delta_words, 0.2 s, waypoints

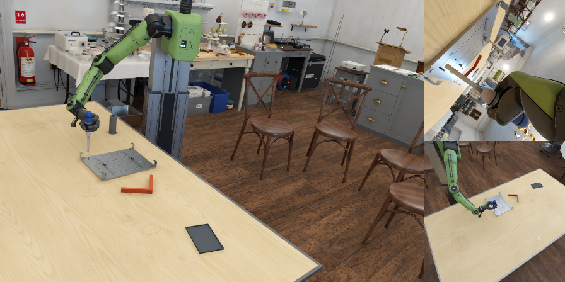R -475 735 1617, 6 0 -100, 100 4 6, 7, tips 17 37 122, 23 61 124, 7 59 124, -10 44 56. Base. Camera 1657, 6 40 91, 99 -15 0

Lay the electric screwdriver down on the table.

R right 0 tipaway 0 close 7t499521492i498486495m499493497r500500500 B500500500
